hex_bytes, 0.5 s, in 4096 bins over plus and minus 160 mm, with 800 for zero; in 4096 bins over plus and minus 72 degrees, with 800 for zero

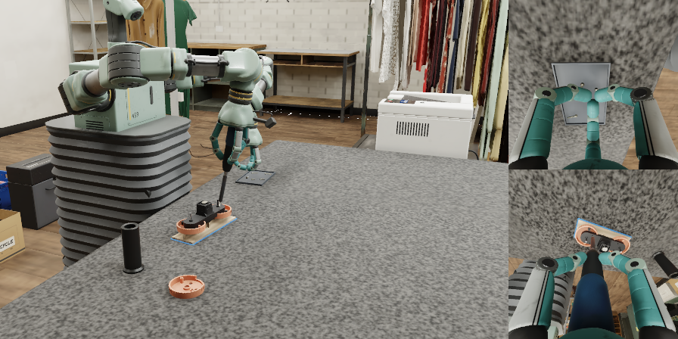R -65 360 1276, -19 98 4, -66 -9 -74, 22, tips 0 -19 146, 15 9 146, -18 10 146. L -24 517 1666, -3 100 -4, -99 -4 -16, 6, tips 0 11 132, 10 -6 133, -9 -6 132. Base. Camera 555, 0 30 96, 100 0 0

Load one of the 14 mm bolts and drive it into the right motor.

805805803800800800F228008008008008008008008008007A27DC8228167F77FAF54800800800800800800800800800800800800
